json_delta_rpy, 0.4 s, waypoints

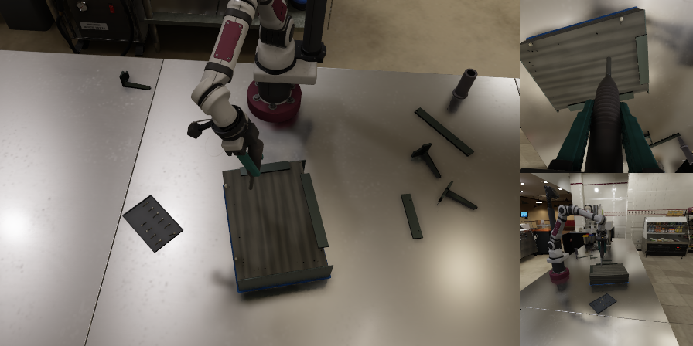R 411 -19 255, -4 33 -94, -99 9 7, 32. Camera 981 36 1108, -54 -5 -84, -8 100 0

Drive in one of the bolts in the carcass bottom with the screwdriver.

{"arm": {"position": {"x": -32.8, "y": -69.3, "z": -1.8}, "rotation": {"roll": 4.4, "pitch": -3.6, "yaw": 0.7}, "grip": 0.00}}
